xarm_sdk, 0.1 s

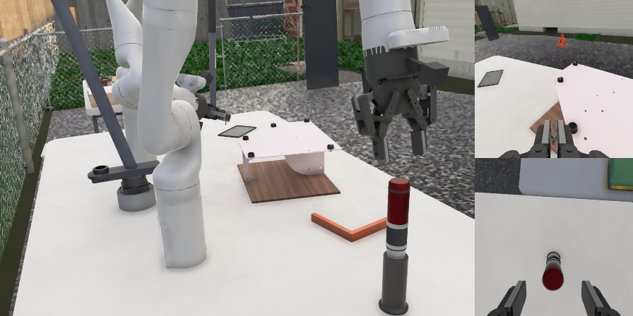R 351 -638 286, 2 -22 -97, -100 -6 0, 60. L 259 14 207, 77 48 -41, 50 -86 -6, 6. Camera -79 -1207 510, 28 91 -32, 95 -31 -6
right.set_servo_cartesian([351.0, -638.1, 285.6, -179.9, -13.0, -86.3])
right.set_gripper_position(601)
left.set_servo_cartesian([258.8, 14.2, 207.1, -171.3, -65.2, 22.4])
left.set_gripper_position(58)

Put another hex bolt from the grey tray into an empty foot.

right.set_servo_cartesian([351.1, -638.0, 285.6, -179.9, -13.0, -86.3])
left.set_servo_cartesian([251.6, -8.6, 192.4, -177.6, -69.2, 24.3])
left.set_gripper_position(0)
